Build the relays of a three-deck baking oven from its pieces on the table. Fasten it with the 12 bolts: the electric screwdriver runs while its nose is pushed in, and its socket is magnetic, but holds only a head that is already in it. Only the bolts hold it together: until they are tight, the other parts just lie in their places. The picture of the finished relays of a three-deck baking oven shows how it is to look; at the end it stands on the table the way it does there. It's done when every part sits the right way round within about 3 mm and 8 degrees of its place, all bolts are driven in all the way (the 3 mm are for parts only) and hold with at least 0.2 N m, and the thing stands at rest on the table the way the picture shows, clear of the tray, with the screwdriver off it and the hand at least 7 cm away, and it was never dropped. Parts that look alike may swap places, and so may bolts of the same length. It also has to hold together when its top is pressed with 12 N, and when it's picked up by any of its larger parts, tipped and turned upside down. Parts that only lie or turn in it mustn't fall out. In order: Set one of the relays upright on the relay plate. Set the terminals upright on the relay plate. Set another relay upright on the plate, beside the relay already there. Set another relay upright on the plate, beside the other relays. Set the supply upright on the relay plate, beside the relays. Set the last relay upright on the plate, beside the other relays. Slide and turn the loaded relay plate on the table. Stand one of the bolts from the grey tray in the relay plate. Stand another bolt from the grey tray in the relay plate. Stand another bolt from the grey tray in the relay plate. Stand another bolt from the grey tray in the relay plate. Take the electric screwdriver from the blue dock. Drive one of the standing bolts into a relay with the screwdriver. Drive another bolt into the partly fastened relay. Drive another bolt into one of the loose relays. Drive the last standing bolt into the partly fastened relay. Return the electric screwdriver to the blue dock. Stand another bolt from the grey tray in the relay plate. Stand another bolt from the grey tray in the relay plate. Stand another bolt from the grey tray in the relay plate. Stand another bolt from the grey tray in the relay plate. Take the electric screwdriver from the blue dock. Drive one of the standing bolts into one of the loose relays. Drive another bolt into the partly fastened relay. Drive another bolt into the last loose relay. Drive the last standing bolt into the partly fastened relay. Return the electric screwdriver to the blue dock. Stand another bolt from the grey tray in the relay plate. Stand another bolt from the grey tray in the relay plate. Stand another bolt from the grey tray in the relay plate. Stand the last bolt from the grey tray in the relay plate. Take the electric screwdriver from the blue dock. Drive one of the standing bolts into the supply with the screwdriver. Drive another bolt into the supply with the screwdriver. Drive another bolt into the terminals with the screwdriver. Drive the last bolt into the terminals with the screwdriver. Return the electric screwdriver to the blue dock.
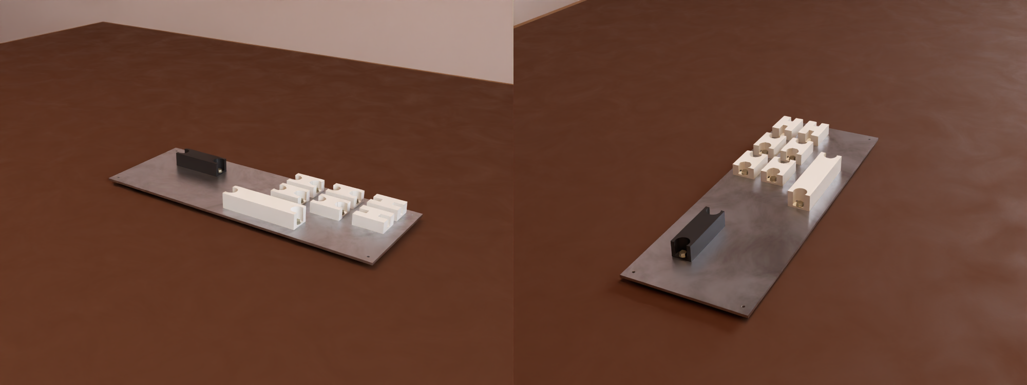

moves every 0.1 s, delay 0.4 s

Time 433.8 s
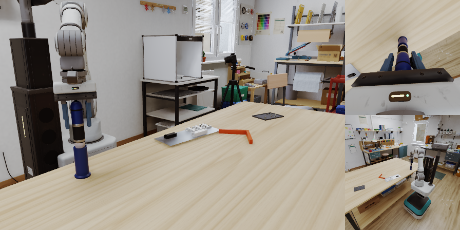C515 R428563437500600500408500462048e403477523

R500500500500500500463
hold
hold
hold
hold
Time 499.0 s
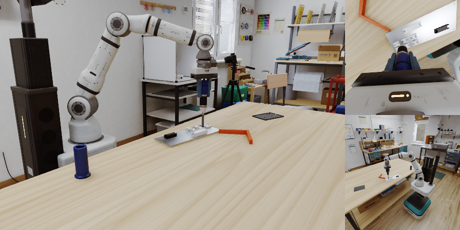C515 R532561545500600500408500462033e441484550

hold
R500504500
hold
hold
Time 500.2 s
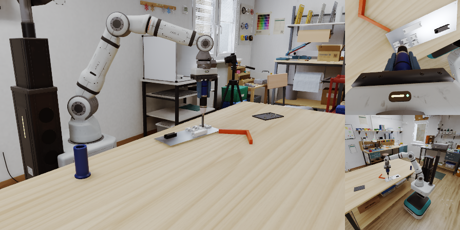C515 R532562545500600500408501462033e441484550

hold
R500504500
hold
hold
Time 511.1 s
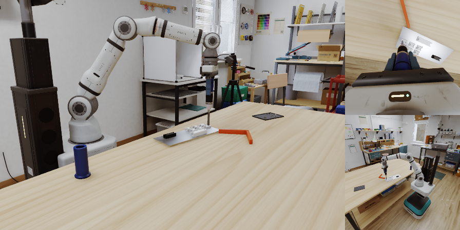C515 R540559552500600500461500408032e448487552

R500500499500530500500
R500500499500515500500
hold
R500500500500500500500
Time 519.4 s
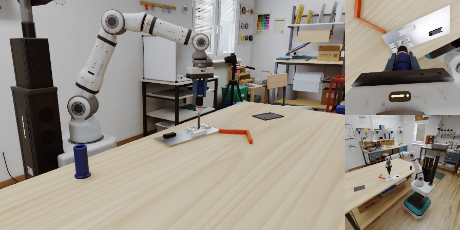C515 R528561542500600500408500461032e437482549

hold
R499500500
R499502500
R499503500
R500504500
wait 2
R500503500
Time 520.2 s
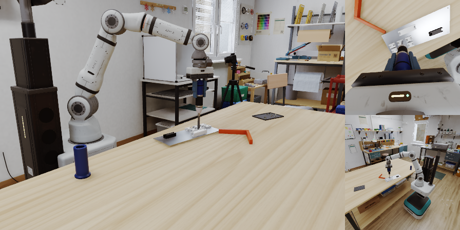C515 R527561542501600500408501461032e436481549

hold
R500504500
hold
hold
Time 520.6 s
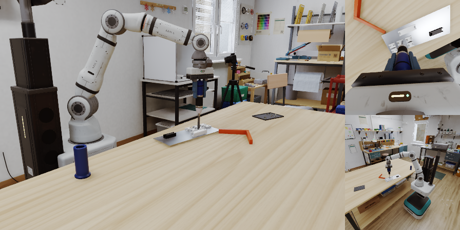C515 R527561542501600500408501461032e437481549

hold
R500504500
hold
hold
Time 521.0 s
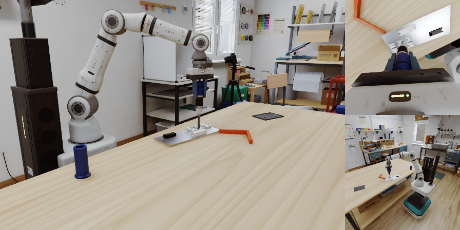C515 R527561542500600500408500461032e437482549

hold
hold
R500504500
hold
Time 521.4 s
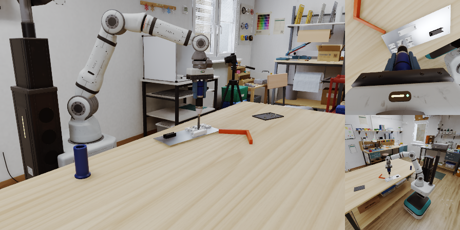C515 R527562542500600500408500461032e437482549

hold
hold
R500504500
hold
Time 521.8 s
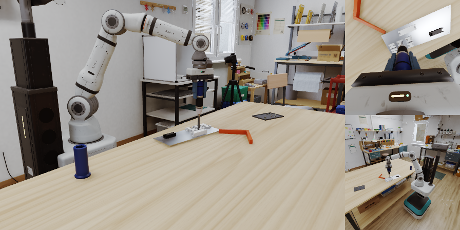C515 R527562542500600500408500461032e437482549

hold
hold
hold
R500504500
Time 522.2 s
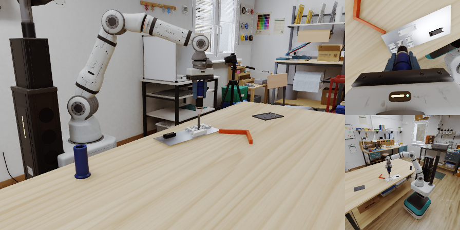C515 R527562542500600500408500461032e437482549

hold
hold
hold
R500504500
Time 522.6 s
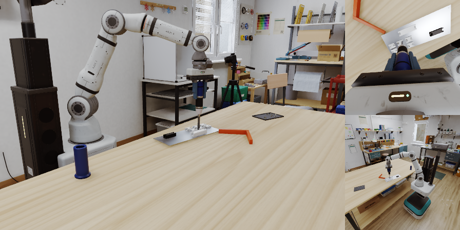C515 R527562542500600500408500461032e437482549

hold
hold
hold
hold
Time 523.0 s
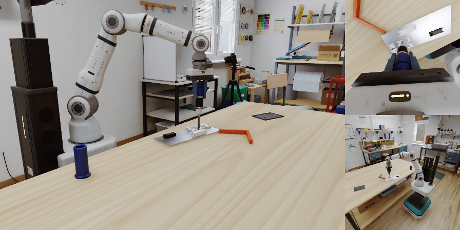C515 R527562542500600500408500461032e437482549

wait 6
R500501500
R499499500
R497499498501500499500
R495500496503500497500
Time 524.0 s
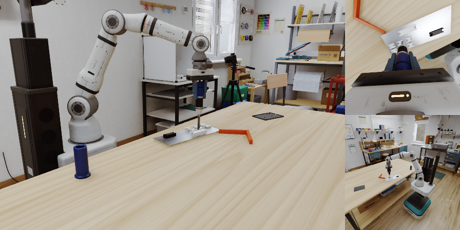C515 R528562542500600500408500461032e437482549

R492501493505500495500
R489501491506500494500
R487502489507500492500
R486503488507500491500
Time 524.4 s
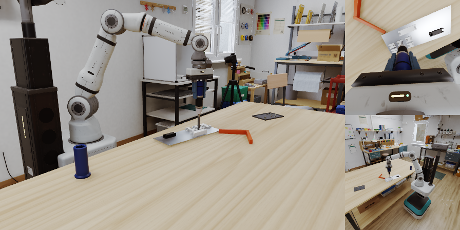C515 R527562541502600501408502461032e436481549

R487504488507500491500
R488504489507500492500
R489505490507501492500
R489505492506501492500
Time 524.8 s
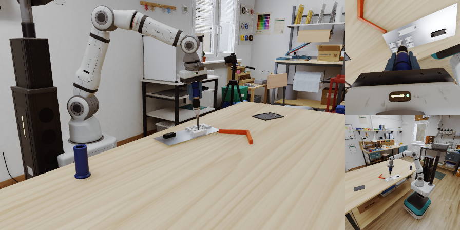C515 R522562538514598512409518462032e428478547

R491505494505500493500
R494503495504500495500
R497500498
R499495500
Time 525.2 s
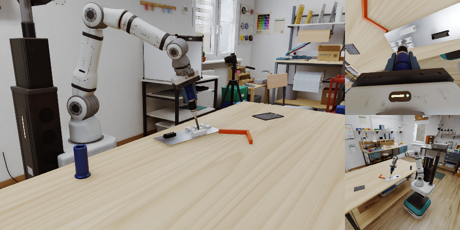C515 R517564533528593523413535466032e419475545

R499488501
R499486500
R499491500
hold
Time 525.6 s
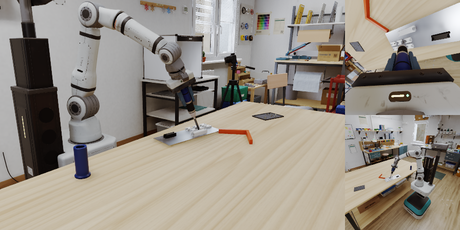C515 R515565532534590528415542468032e415475545

hold
hold
hold
hold
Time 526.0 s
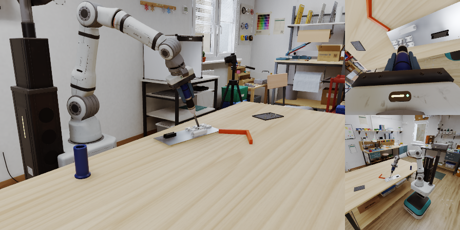C515 R515561532534590527415542468032e413474546

hold
R500498499
R500496499
R499493499
R497488497
R494484494
R488483487500501501500
R482483480499502502500
R476484472498502503500
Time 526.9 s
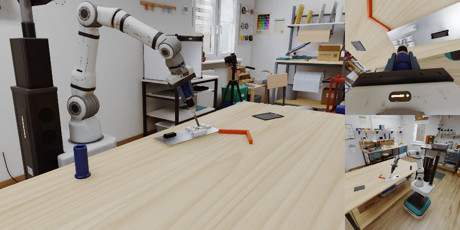C515 R515560532534590527415542468032e413474546

R471486467498502504500
R468488466498502505500
R467489466498503505500
R467489465497503504500
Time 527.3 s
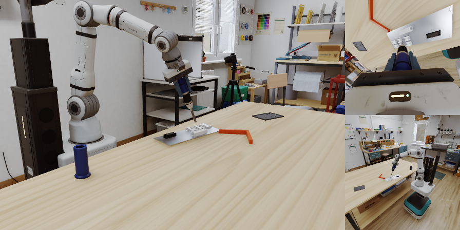C515 R510554527533591527414540469032e409473546

R468489464497503504500
R469489464497502504500
R469489464498502505500
R468490465498503505500
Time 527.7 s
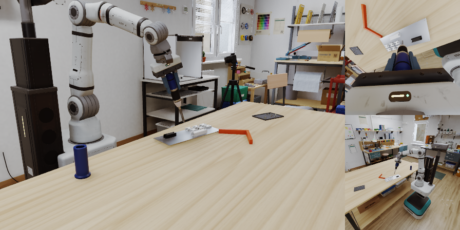C515 R497548513528593523411534471032e403473547

R468491467497503504500
R468491467497503504500
R468491466497503504500
R468492465498503505500
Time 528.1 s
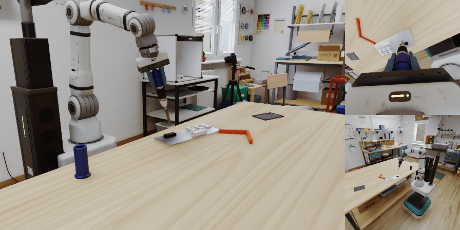C515 R484544498523595519408528472032e401472547

R467492466497502505500
R468491466497502504500
R469490465497503504500
R469490464497503504500
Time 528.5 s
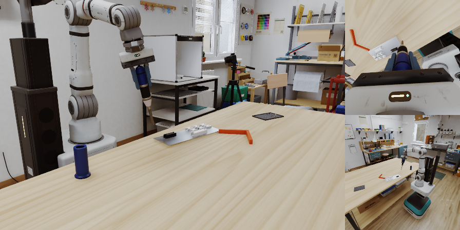C515 R471540484518597514405521476032e400472546

R469491464497503504500
R468490465497503504500
R468491465497503504500
R468491465497502504500
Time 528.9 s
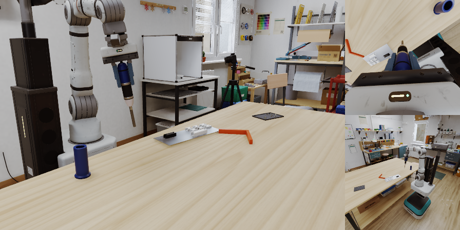C515 R457537470513599510403515479032e400473543

R469490465497502504500
R471494467497503504500
R474500471497503504500
R480512477
